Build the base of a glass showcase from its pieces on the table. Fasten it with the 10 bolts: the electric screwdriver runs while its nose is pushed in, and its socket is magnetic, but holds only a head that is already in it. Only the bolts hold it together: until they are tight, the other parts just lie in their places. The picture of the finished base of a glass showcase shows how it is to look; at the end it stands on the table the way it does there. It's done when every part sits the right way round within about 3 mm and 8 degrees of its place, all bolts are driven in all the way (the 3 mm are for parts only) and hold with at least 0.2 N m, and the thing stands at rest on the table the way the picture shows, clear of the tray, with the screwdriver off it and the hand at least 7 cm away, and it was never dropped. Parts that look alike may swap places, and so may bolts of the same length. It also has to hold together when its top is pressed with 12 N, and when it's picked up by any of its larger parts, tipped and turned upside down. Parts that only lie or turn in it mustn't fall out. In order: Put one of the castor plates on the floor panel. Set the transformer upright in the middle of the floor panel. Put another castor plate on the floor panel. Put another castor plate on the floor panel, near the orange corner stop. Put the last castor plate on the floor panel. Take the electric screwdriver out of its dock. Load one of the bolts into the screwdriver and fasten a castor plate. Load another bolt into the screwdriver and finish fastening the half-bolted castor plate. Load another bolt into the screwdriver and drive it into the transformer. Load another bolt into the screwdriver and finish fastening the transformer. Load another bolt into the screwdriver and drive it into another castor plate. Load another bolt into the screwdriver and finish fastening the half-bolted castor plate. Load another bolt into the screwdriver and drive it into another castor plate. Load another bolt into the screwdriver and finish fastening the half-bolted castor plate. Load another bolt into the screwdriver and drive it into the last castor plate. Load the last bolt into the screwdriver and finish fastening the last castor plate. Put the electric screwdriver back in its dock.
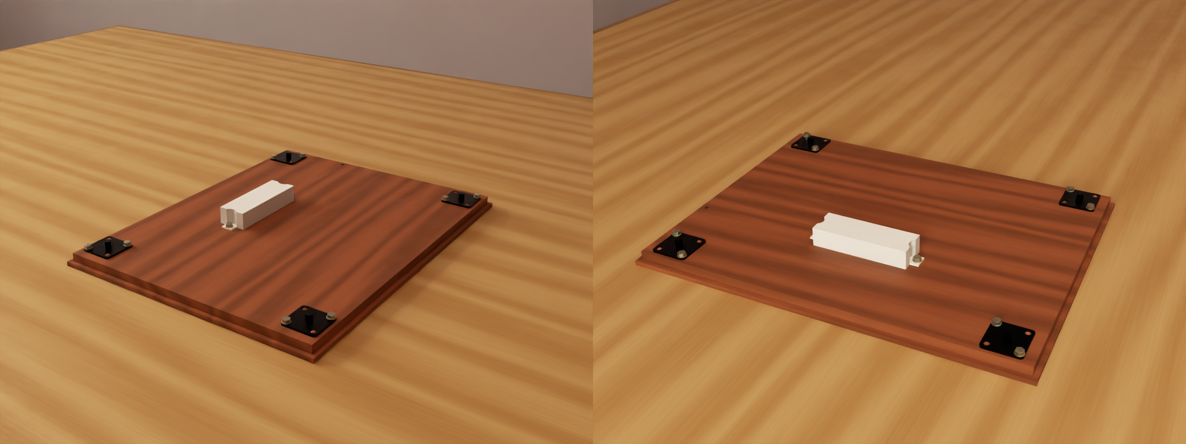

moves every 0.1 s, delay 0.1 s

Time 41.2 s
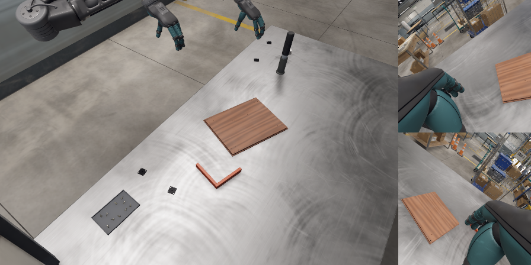C550 R470646485500600501581501441096t515488623i521606624m504606625r487607622e369614460 L553669539500600499419500558096t515512623i521394624m504394625r487393622e503655632

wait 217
R500503500 L500503500
R500508500e500508500 L500508500e500508500
R500513500e500515500 L500514500e500515500
R500518500e501520500 L500518500e501520499
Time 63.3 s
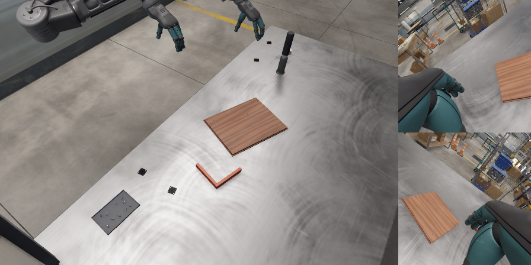C550 R470649485500600501581501441096t515488623i521606624m504606625r487607622e369615460 L553672539500600499419500558096t515512623i521394624m504394625r487393622e502656632

R500523500e500523500 L500522500e501524500
R500528500e500528500 L500528500e500529500
R500531500e500532499 L500532500e501533500
R500534500e501535498 L500534500e502538499
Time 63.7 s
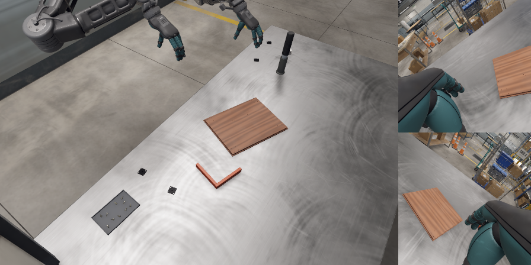C550 R470659485499600501581501441096t515488623i521606624m504606625r487607622e369625460 L554682539500600499419500558096t515512623i521394624m504394625r487393622e502665632

R500536500e501538497 L500536500e503542499
R499537500e501540495 L499537500e506547499
R499536500e502541493 L500536500e509551499
R499535500e503541490 L500535501e511554498
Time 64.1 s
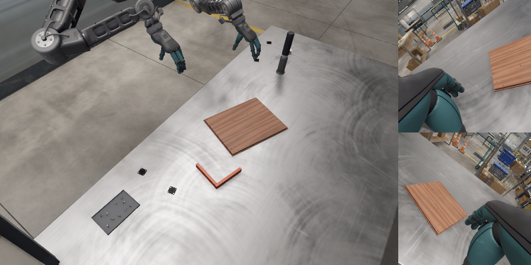C550 R470674485499600500581501441096t515488623i521606624m504606625r487607622e368639462 L553698539500600500419500558096t515512623i521394624m504394625r487393622e500676633

R499533499e504540487 L500533501e513556497
R499530500e505538485 L500529500e515557497
R499525499e506535484 L500525500e517556496
R499521499e506531483 L500521500e517553496
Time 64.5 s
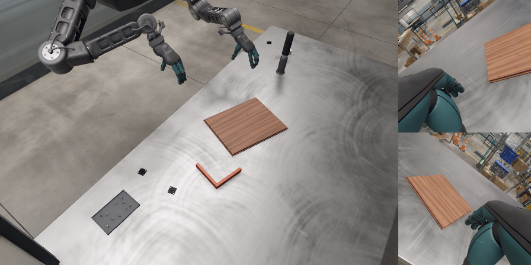C550 R470688485498600500581501441096t515488623i521606624m504606625r487607622e367652464 L553711539500600500419500558096t515512623i521394624m504394625r487393622e498687633

R499516500e505526483 L500515500e517548496
R499510500e506519484 L500509500e517540497
Re505512485 Le516531497
Re504507488 Le513523498
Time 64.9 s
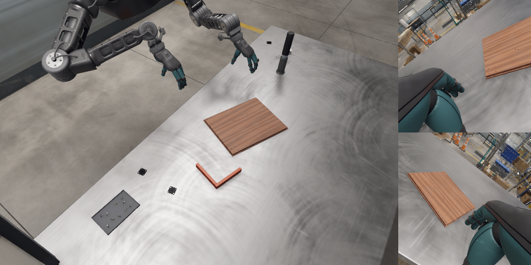C550 R470694485499600500581501441096t515488623i521606624m504606625r487607622e368660463 L553717539500600499419500558096t515512623i521394624m504394625r487393622e499697633

Le509515498
hold
hold
hold
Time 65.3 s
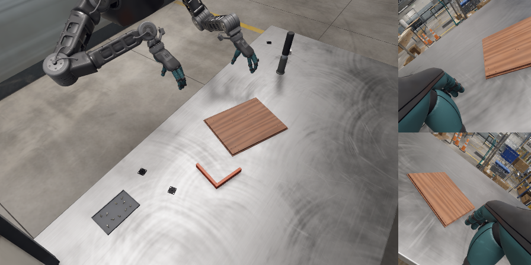C550 R470693485500600500581501441096t515488623i521606624m504606625r487607622e369663460 L553717539500600499419500558096t515512623i521394624m504394625r487393622e503703632

hold
Ri499500500m500492500r500498500
Ri497500500m500470494r500475500
Ri495500500m501448474r501445484
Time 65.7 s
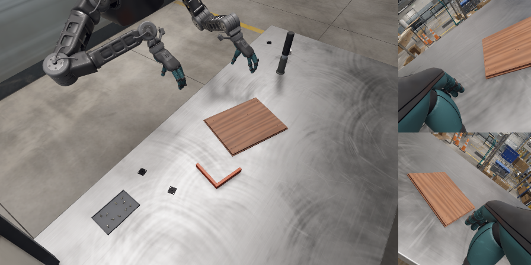C550 R470693485500600501581501441096t515488623i520606624m504600625r487604622e369662460 L554717539500600499419500558096t515512623i521394624m504394625r487393622e503702632

Ri495500500m502450454r502442458
Rm502472458r503464447
Rr501490466
Rr501499486
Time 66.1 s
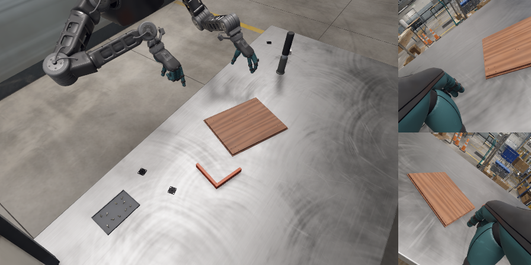C550 R470693485500600501581501441072t515488623i515605624m506544578r490540574e369662460 L553717539500600499419500558096t515512623i521394624m504394625r487393622e503702632

Rr500500495
hold
hold
hold
hold
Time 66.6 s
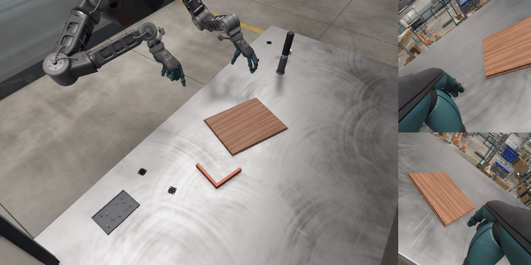C550 R470693485500600501581501441072t515488623i515605624m506544575r490540566e369662460 L554717539500600499419500558096t515512623i521394624m504394625r487393622e503702632

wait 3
R500501497t500511501i500484500 L500499501t500489501i500511501m500512500r500512500
R500502491i500483498 L502496503500500499500
R501504481501499499500t500513500i500485494 L503492505499501499500t500487501i500513500m500512500r500511500
R501506471t500510496i501487484 L505489508499501498500t500488500i500511500m500512500r500512500
R499509462502498499500t500512489i501489486 L506485512499501497500t500488500i500512500m500512500r500512500
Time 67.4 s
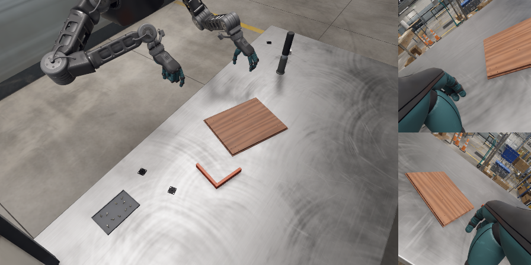C550 R470694481500600501581501442051t515500624i515587621m506544575r490540566e366660460 L554715540501600499419501559079t515500624i521407625m504406625r488405622e503702633

R497512457502498498500t500512484i501490491 L507480515498502496500t500489500i500512500m500512500r500512500
R496515453502498498500t501510487i501490498 L508476517497502496500t500489500i500512500m500512500r500512500
R496517450503497498500t501512493i501488500 L509474520498502495500t500490500i500512500m500512500r500512500
R496517449503497498500t501510497i501495500 L510472521498502495500t500491500i500512500m500512500r500512500
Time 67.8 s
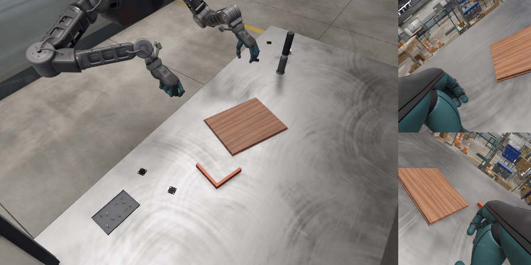C550 R469699464502600504583501444028t516515609i517572608m506544575r490540566e358651460 L557707546506600496421507561049t515486625i521423625m504422625r488421622e505701638

R494518450502498498500t501511499i501495500 L511471522497503495500t500491500i500511500m500512500r500512500
R490519452502498498500 L511471522497503495500t500490500i500506500m500505500r500505500
R486520453502498498500t501505500i500497500 L511470523497502494500t500497500i500501500r500504500
R484520452502498498500t500496499i500497499m500500499 L511471522497502494500t500496499i500504499m500503499r500502500
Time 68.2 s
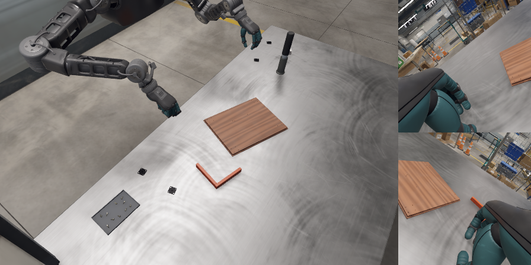C550 R467707443504600508585501448011t517528607i518564608m506544575r490540566e354646461 L562695555514599492424516563023t515474625i521436626m504436626r488435622e507698646

R484520454502498498500t500499499i501495498m500500497r500500498 L511473523497503495500t501492498i500507499m500505499
R481521456502497498500t500503498i501494497m500500497r500500497 L513474523497503495500t501490497i500508498m500505499
R477523459502497499500i501495498m500500497r500500497 L513475523496502495500t501492498
R473524459502498499500t500504499m500500497r500500497 L513476523496502494500t500495499
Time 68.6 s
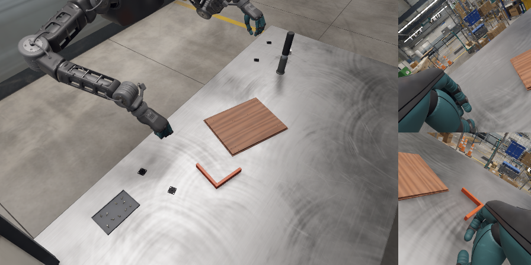C550 R460715423507599512587500451008t517529606i519559606m506544572r490540564e354646461 L567683564521597486428525565010t516466623i521442624m504440625r488437622e509695654

R471524459502498499500t500500501i499505502m500500502r500500503 L515475523496503494500t499505502i500494502m500497501
R471525461502498499500t500499502m500500502e507515500 L515476523497503495500m500497501
R473527464502498499500m500500502 L514477522497502495500
R474525468502498499500m500500502 L511481519497502495500
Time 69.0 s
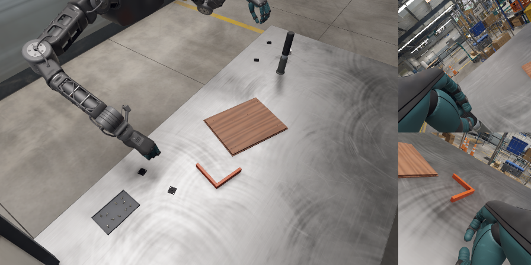C550 R448726406508598516589501453006t517532606i518561607m506544572r490540565e356651461 L573672574528594480433534566013t515466624i521439625m504438625r488437622e509692661

R475522473501498499500 L509485516497502496500
R478517479501498499500 L506489512498501497500
R484511485 L504492509
R491506491 L502496505499500499500
